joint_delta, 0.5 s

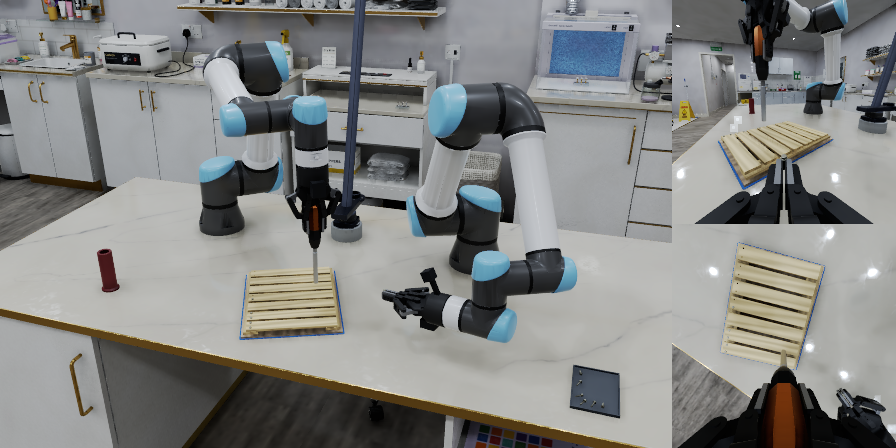R joints 39 22 76 99 90 0, 483 90 265, 1 1 -100, -62 78 0, 30. L joints -27 32 110 57 42 4, 483 286 99, -25 -97 -6, -97 25 0, 2. Camera 1807 642 905, -85 -32 -41, -34 94 -2

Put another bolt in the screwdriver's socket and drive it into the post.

R572641237380499571491 L500500500500500500498
